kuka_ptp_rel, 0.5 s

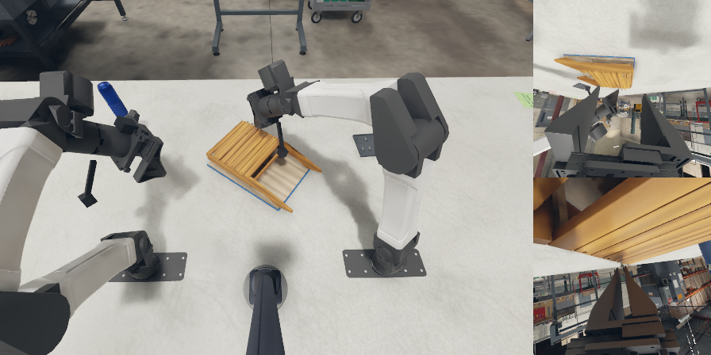R joints 37 22 98 11 88 3, 470 17 845, 58 48 -66, -59 80 7, 10. L joints -5 -37 121 68 59 -47, 247 256 940, 45 -48 -75, 75 66 3, 70. Camera -90 -1 1392, 55 -1 -84, -2 -100 0

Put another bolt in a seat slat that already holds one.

R: PTP_REL {A1 -10.09, A2 2.95, A3 -14.47, A4 18.95, A5 -1.98, A6 -4.11}
R: GRIP(10.1)
